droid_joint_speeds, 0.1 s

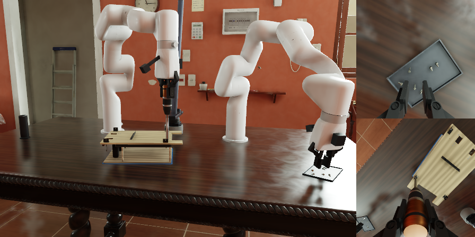R joints 40 21 8 81 -4 77 90, 466 89 276, 1 0 -100, -67 -75 -1, 34. L joints -43 27 6 110 -6 53 172, 456 639 52, -15 -7 -99, -43 90 0, 26. Camera 1505 368 386, -96 -22 -19, -22 97 1

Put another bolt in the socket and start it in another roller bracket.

[0.02, -0.01, 0.01, -0.01, 0.00, 0.03, 0.02, 0.73, 0.00, 0.00, 0.00, 0.00, 0.00, 0.00, 0.00, 0.71]
